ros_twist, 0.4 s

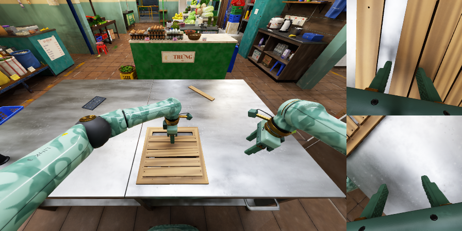R 422 -325 131, 10 18 -98, 87 -50 0, 64. L 530 -1 35, -7 -1 -100, -100 1 7, 47. Base. Head -1 45. Camera 168 -1 565, 71 -1 -71, -1 -100 0

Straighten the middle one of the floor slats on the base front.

right_twist: {linear: {x: 0.000, y: 0.000, z: 0.000}, angular: {x: 0.00, y: 0.00, z: 0.00}}
right_gripper: {position: 0.064}
left_twist: {linear: {x: -0.008, y: 0.026, z: 0.086}, angular: {x: -0.01, y: 0.00, z: 0.04}}
left_gripper: {position: 0.072}
cmd_vel: {linear: {x: 0.000, y: 0.000}, angular: {z: 0.000}}
head: {pan: 0.00, tilt: 0.00}
